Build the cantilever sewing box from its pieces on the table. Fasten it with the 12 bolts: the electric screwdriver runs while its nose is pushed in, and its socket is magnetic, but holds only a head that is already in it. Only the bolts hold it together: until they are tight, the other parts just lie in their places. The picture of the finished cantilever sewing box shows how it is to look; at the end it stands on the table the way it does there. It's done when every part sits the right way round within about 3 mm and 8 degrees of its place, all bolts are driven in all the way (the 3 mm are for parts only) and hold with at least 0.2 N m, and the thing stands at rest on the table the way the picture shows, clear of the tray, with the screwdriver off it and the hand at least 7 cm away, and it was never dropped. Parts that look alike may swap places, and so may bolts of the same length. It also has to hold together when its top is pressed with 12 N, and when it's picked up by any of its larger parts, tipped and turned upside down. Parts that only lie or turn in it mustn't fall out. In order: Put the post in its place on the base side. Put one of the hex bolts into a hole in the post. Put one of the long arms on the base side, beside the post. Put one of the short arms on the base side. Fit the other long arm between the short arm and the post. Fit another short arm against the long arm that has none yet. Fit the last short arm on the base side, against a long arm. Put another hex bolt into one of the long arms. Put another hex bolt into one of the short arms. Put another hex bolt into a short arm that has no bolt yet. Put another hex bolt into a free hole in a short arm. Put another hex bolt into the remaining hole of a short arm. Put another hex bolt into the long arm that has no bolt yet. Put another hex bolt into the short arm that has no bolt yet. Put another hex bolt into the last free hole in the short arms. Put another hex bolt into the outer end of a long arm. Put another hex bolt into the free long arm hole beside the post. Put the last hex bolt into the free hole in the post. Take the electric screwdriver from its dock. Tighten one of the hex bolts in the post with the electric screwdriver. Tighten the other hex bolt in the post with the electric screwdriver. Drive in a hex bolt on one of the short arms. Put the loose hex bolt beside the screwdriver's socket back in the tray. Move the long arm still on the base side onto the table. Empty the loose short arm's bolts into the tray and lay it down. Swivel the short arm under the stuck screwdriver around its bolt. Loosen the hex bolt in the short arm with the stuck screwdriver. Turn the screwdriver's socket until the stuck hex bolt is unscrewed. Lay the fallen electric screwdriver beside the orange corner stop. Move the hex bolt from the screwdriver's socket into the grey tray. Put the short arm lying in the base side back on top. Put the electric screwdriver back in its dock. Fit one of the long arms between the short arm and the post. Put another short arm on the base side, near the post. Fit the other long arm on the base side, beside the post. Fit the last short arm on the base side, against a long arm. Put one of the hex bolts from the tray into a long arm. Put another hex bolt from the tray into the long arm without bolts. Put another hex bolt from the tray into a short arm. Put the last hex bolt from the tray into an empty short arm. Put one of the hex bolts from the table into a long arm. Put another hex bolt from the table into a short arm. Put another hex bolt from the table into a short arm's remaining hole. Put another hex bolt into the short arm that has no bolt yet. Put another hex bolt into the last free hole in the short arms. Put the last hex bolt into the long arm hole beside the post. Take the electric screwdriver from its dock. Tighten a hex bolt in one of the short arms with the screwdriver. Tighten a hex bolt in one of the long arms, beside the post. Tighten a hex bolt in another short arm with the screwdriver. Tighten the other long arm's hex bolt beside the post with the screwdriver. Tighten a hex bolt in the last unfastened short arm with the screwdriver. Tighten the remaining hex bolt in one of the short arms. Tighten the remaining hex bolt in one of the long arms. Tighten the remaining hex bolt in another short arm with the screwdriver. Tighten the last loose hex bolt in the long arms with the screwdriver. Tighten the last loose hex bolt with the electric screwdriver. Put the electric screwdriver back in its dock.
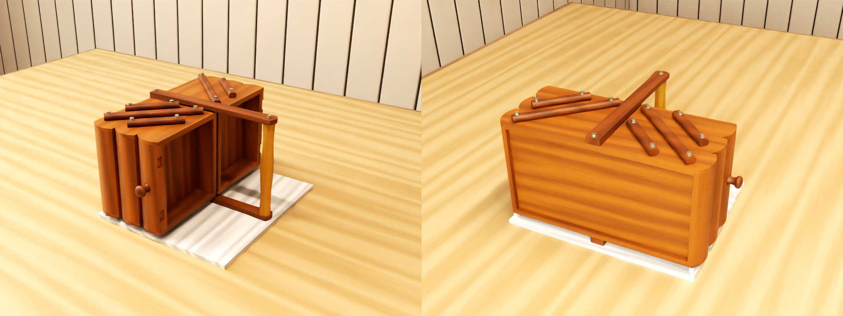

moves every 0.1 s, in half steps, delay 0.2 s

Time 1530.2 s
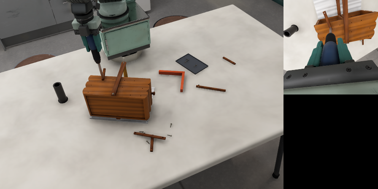C544 R441654475506600497598494483034e450547542

hold
hold
hold
R503518503509500492500
